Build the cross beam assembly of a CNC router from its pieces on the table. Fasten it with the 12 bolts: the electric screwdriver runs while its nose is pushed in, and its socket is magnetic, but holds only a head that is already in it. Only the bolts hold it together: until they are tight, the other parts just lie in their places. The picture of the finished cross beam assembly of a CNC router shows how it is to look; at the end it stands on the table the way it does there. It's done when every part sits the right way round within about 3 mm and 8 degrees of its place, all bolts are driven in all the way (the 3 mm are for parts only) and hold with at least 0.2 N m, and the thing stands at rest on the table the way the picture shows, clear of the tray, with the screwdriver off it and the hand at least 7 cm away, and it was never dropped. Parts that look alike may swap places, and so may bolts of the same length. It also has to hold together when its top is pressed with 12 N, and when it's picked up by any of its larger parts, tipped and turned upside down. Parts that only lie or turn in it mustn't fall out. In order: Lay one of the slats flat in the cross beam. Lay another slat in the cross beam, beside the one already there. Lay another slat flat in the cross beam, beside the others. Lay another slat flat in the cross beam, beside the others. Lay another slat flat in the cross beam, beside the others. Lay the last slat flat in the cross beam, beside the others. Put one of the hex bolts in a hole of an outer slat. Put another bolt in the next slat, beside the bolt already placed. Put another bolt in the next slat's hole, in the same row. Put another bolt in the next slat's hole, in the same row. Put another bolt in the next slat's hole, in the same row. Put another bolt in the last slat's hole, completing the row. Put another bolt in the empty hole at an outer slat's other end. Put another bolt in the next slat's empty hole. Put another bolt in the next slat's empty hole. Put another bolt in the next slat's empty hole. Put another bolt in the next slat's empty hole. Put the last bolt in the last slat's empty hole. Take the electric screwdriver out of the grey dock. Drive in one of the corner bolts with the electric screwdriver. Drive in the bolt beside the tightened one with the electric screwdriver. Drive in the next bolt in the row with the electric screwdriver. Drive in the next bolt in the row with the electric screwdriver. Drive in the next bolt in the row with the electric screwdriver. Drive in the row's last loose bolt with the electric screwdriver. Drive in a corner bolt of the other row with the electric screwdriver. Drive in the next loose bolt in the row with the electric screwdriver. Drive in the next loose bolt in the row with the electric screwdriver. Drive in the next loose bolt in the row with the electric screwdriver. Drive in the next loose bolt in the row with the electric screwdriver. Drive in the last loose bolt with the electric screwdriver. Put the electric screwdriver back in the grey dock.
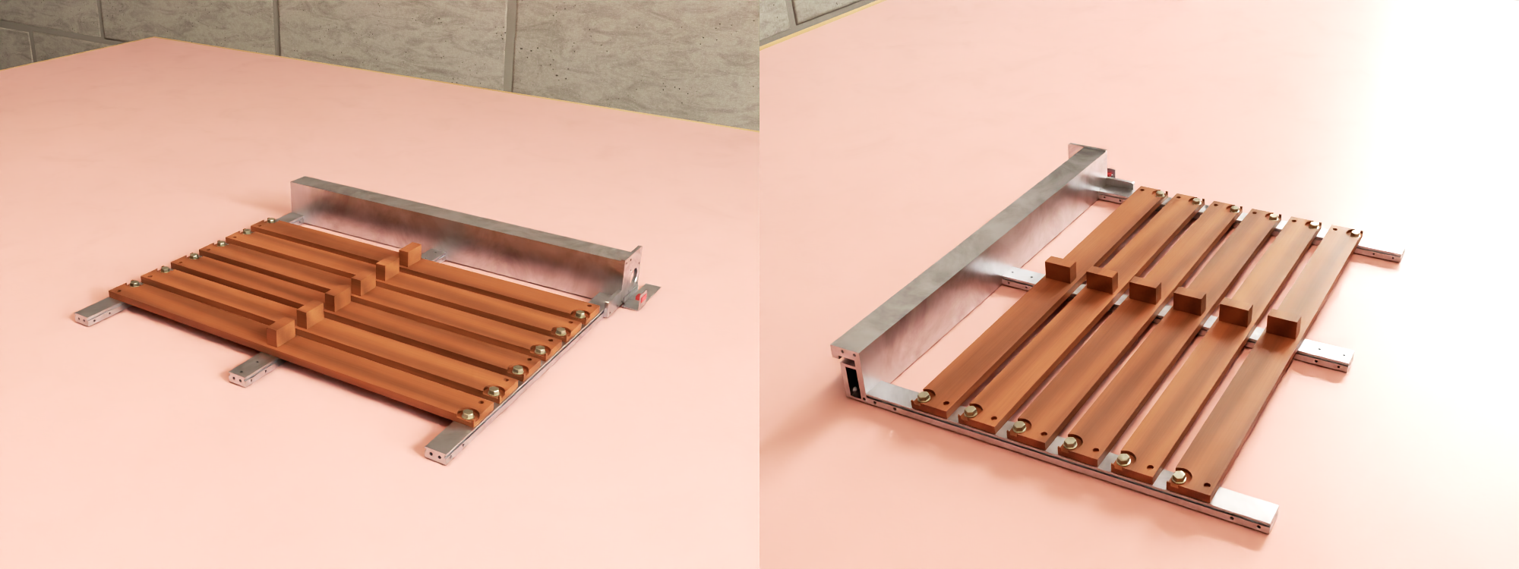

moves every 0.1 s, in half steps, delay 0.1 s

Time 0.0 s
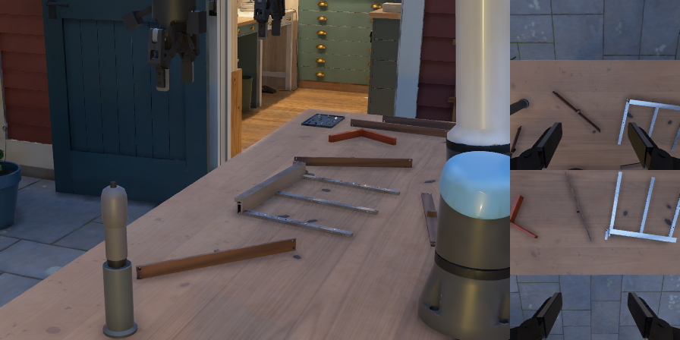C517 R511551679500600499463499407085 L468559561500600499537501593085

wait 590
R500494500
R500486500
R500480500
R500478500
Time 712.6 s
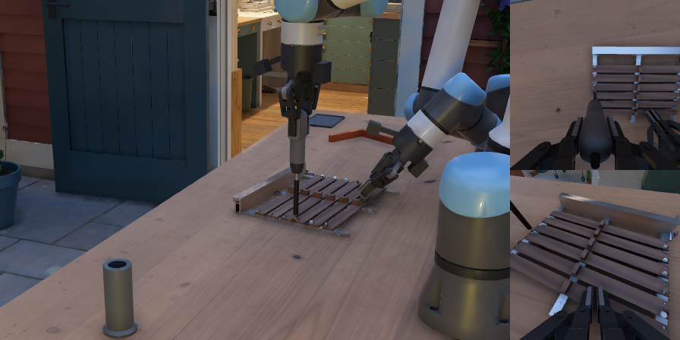C517 R561622607436576507511501599006 L523582576500600499550501587034

L504504498
L500504500
L501504502
L502502504
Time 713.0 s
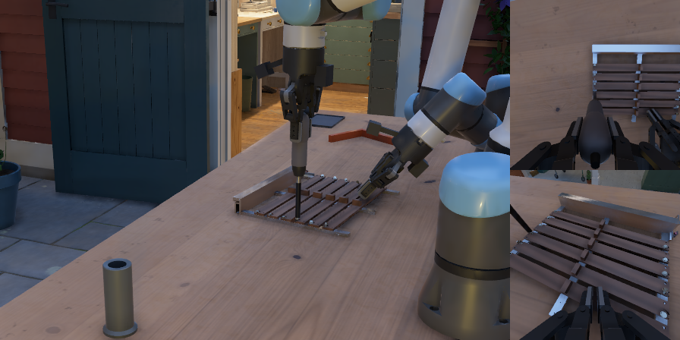C517 R561622607436576507511501599006 L524583576500600499550501587034

L503502505
L498502505
L495502503
L492502497
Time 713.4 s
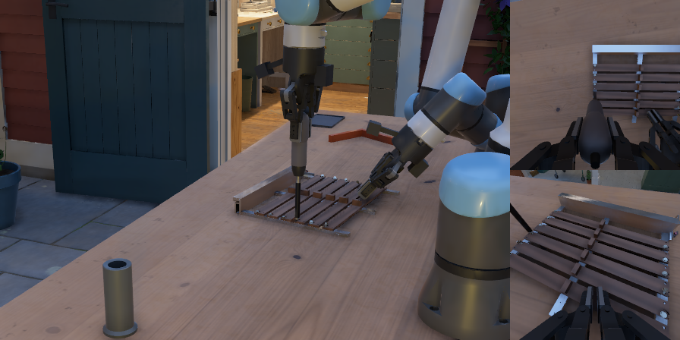C517 R561622607436576507511501599006 L524583576499600498550502587034

L495502494
L498502492
L503502492
L506502493
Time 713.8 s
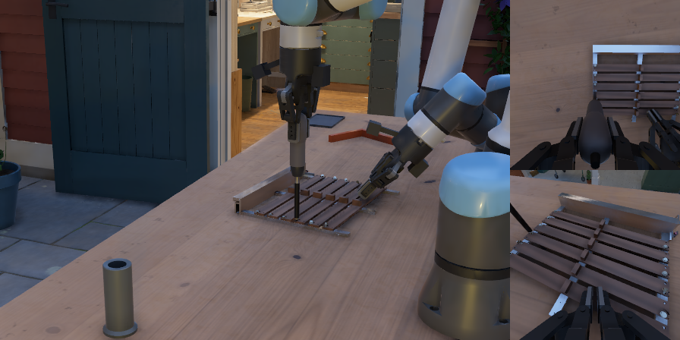C517 R561622607436576507511501599006 L523583575501600500550500587034

L507502497
L507502501
L506504504
L503504505
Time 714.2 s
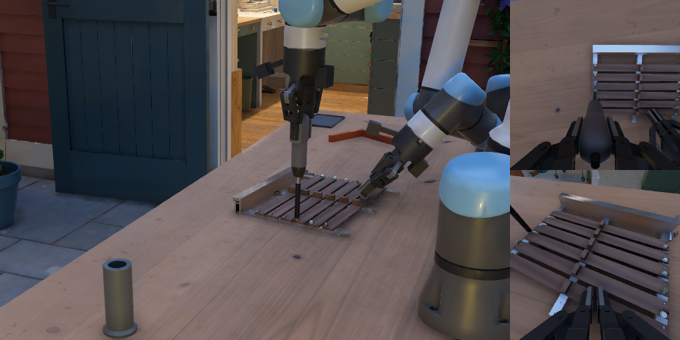C517 R561622607436576507511501599006 L524583575499600500550500587034

L501502506
L498502505
hold
L497502499
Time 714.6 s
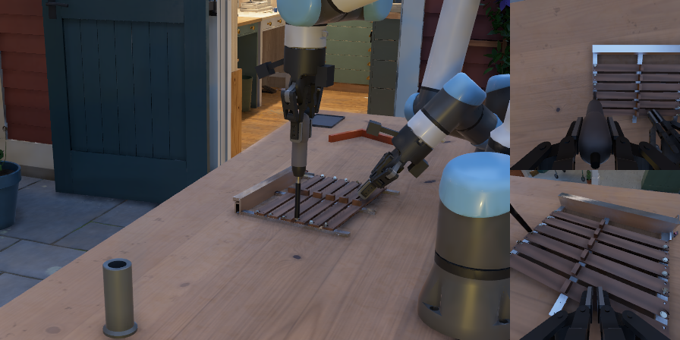C517 R561622607436576507511501599006 L524583576499600499550502587034

L499502498
L501504497
hold
hold
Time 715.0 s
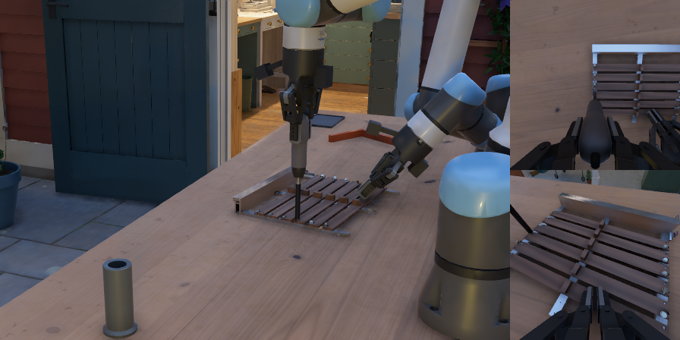C517 R561622607436576507511501599006 L524584575500600499550501587034

hold
hold
hold
hold
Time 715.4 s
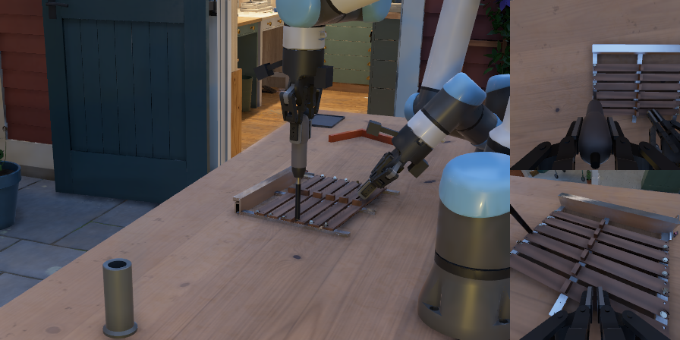C517 R561622607436576507511501599006 L524584575500600500550501587034

L500502500
L500506500
L500508500
L500508500
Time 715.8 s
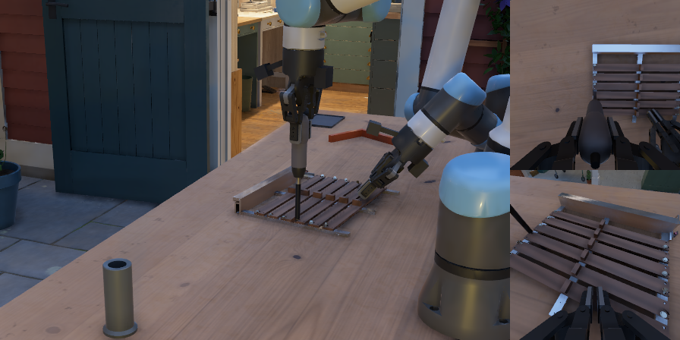C517 R561622607436576507511501599006 L524584575500600499550501587034

L500508500
hold
hold
L500508500
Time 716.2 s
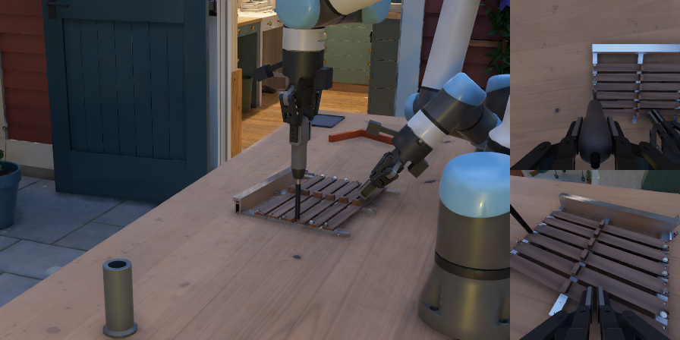C517 R561622607436576507511501599006 L524585575500600499550501587034

hold
hold
hold
hold
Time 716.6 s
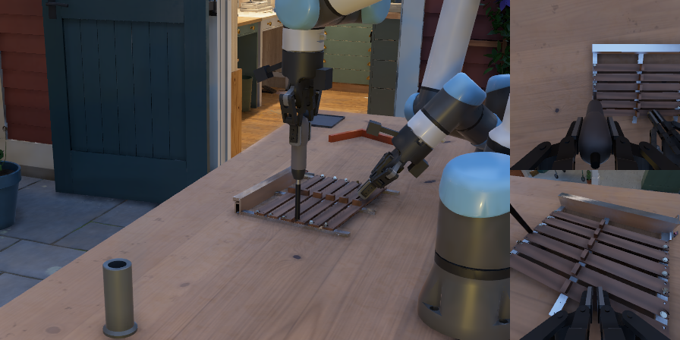C517 R561622607436576507511501599006 L524585576500600499550501587034

hold
hold
hold
hold
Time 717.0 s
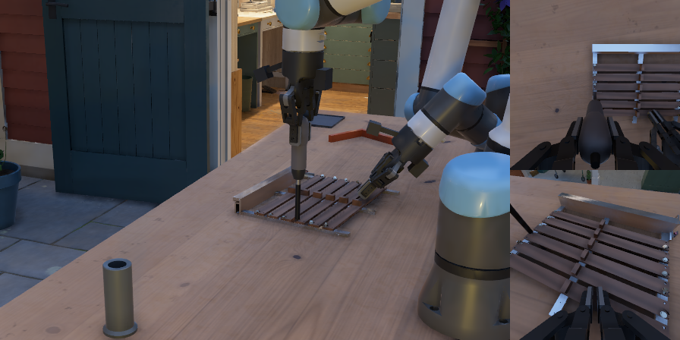C517 R561622607436576507511501599006 L524585576500600499550501587034

L502508499
hold
hold
hold
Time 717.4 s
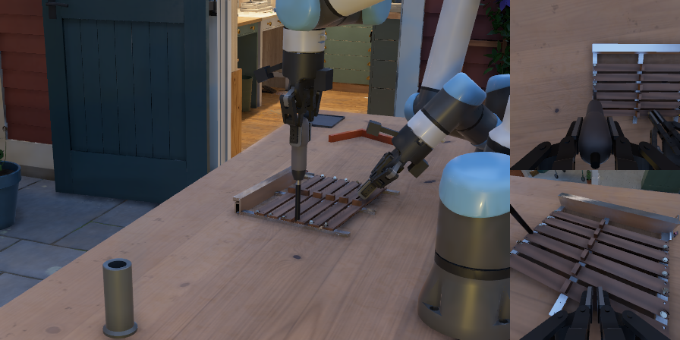C517 R561622607436576507511501599006 L524585575500600499550501587034

L500508500
hold
hold
hold
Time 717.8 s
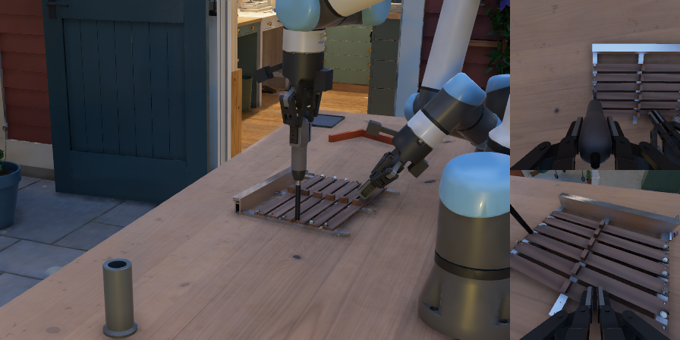C517 R561622607436576507511501599006 L524585575500600499550501587034

hold
L500508500
hold
hold
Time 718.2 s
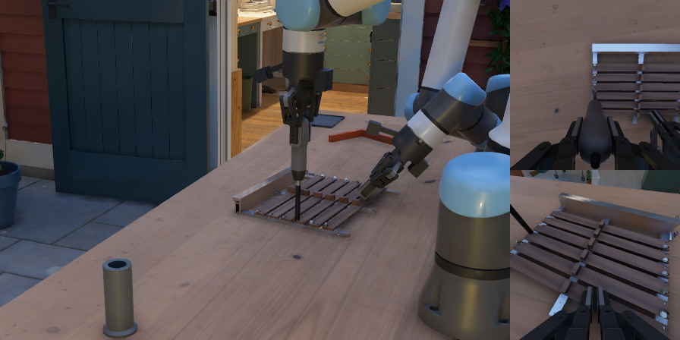C517 R561622607436576507511501599006 L524585575500600499550501587034

hold
L502508499
hold
hold
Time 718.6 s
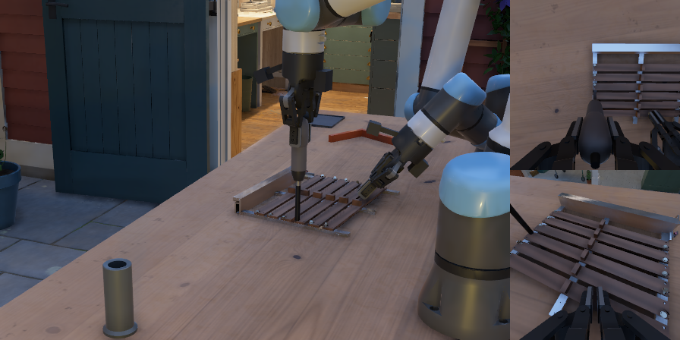C517 R561622607436576507511501599006 L524586575500600499550501587034

hold
hold
L500508500
hold
